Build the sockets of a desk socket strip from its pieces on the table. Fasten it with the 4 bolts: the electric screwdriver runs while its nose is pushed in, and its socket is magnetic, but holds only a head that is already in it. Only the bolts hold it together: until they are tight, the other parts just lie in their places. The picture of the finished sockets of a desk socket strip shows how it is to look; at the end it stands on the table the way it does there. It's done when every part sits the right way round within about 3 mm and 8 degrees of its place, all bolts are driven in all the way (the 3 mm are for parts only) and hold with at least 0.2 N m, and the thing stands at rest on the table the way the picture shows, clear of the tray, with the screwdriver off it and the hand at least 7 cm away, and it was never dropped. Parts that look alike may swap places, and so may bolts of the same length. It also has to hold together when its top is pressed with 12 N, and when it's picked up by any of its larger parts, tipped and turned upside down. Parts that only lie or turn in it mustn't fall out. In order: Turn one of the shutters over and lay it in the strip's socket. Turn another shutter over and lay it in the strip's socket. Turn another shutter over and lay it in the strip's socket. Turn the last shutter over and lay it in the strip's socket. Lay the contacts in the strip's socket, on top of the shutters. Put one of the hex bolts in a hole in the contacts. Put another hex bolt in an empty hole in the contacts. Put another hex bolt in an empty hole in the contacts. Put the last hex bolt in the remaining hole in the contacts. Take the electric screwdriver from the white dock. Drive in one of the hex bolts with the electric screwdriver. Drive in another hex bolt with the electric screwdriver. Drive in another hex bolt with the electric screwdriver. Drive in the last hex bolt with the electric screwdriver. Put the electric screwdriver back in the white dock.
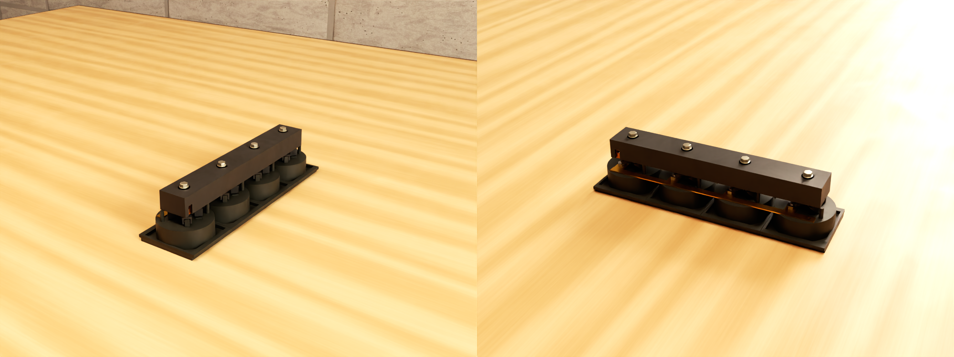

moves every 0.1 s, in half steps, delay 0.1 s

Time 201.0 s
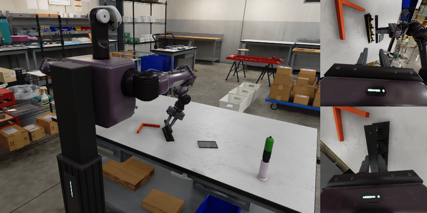C521 R518670595454588492588547511022e533569532 L466642599585550486550413493032e341571590

R503504494
hold
hold
hold
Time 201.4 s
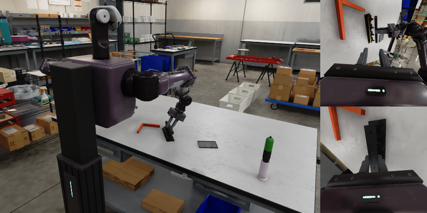C521 R520671595454588492588547512022e533570532 L466642599585550486550413493032e341571590

hold
R499500496
R499502496
R499506496
hold
R500502497
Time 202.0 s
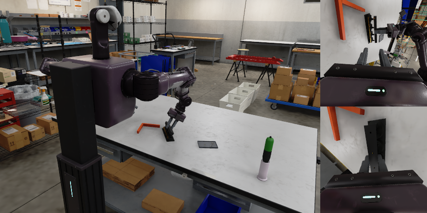C521 R519672595454588492588547512022e533571532 L466642599585550486550413493032e341571590

R499502496
hold
R496502496
hold
R495502494
R493502495500500497500
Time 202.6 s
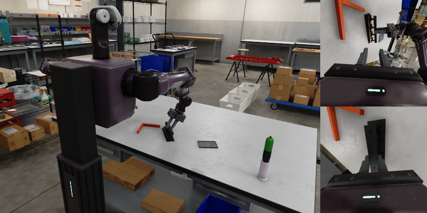C521 R520673595454588492588547512022e532571532 L466642599585550486550413493032e341571590

R493502495502500485500
R492504494502500473500
R495504494504500469500
R497504494504500469500
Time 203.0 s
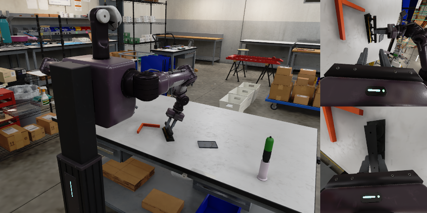C521 R519673595464593494592537512022e534568531 L466642599585550486550413493032e341571590

R499504496503500468500
R497506497503500468500
R497502497504500469500
R499498496504500472500
